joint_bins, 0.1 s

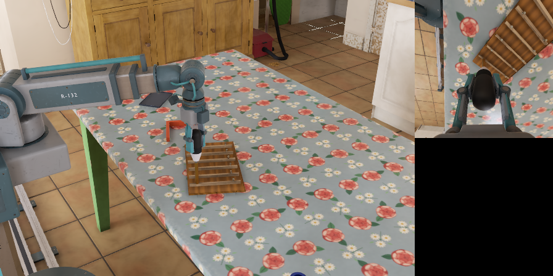R joints 31 96 32 32 0 -96 44, 495 -270 162, 1 0 -100, 97 26 1, 36. Torso joints 605. Base. Camera -124 -1386 914, 44 75 -50, 86 -52 -2

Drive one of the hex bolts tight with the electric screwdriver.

128 128 128 128 128 128 128 54 128 128 128 128
